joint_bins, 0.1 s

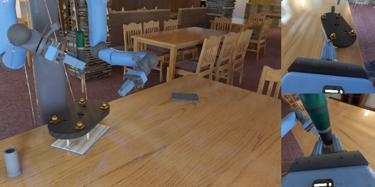R joints 2 -7 132 55 -89 131, 438 -44 312, 37 80 -46, 91 -42 0, 30. L joints 22 -7 102 63 -98 84, 422 144 153, 24 -86 -46, -97 -21 -12, 2. Torso joints 724. Base. Camera 1291 -403 573, -74 55 -38, 58 81 3

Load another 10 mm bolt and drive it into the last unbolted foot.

128 128 128 128 128 128 1 116 126 126 137 140 133 0 128 128 128 128
